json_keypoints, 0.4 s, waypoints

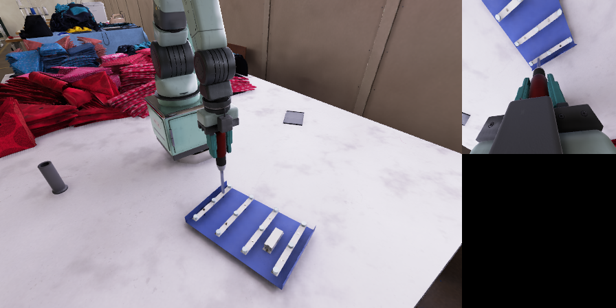R 317 -51 199, 0 0 -100, -5 -100 0, 35. Camera 772 -308 553, -69 44 -58, 56 83 -3
{"arm": {"points": [316.7, -51.6, 318.9, 318.1, -24.2, 199.0, 315.2, -78.7, 198.9]}}

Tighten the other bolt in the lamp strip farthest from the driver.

{"arm": {"points": [328.7, -90.5, 339.4, 330.1, -68.4, 219.4, 327.7, -112.8, 219.4]}}
